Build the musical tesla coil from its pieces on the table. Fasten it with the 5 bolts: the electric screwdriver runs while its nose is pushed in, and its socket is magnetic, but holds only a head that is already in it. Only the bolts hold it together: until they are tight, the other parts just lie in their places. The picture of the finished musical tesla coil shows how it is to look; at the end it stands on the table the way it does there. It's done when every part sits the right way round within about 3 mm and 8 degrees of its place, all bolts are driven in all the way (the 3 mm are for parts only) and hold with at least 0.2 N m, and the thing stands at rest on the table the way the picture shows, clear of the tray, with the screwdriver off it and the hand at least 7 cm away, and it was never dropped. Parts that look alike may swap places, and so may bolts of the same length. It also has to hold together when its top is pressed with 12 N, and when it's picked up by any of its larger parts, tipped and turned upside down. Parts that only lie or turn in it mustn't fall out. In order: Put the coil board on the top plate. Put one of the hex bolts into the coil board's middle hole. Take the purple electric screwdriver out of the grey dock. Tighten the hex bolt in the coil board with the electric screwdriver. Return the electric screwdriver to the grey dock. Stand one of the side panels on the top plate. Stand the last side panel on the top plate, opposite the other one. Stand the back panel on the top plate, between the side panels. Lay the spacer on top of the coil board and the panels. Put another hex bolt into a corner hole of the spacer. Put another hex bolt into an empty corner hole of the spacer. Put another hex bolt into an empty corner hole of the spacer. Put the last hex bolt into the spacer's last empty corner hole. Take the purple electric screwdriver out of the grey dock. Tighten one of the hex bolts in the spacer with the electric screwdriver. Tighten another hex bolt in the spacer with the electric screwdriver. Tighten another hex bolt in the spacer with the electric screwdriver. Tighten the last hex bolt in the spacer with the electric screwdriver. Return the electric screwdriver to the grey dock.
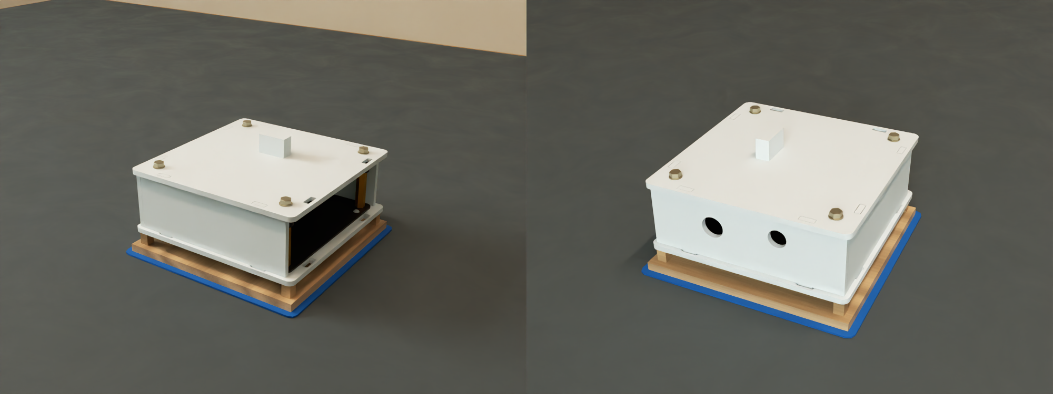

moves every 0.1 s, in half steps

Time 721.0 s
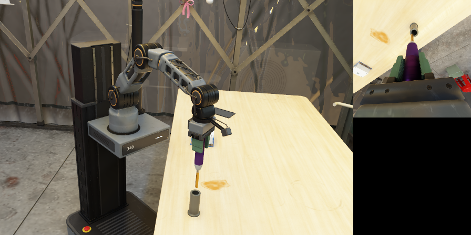C524 R530646504501600501445501416032e480582571

R498494482
hold
R500498500499500498500
hold
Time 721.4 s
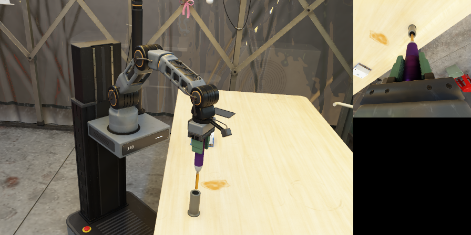C524 R530646503501600500445500417032e480583570

hold
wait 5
R498502501
R498512504498500501500
R498526504
